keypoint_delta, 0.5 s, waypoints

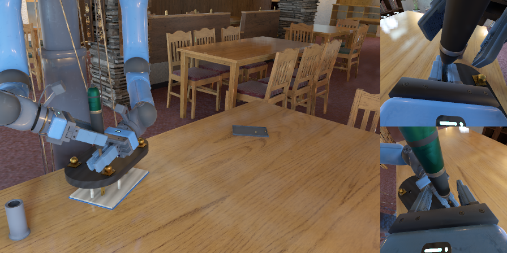R -222 361 798, 81 44 40, 46 -6 -88, 62. L -227 434 777, -46 32 -83, -85 8 51, 14. Base. Camera 573, 1 38 92, 100 -3 0

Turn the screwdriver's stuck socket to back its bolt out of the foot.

R500500500 L491500506535499479514502497 B500500500
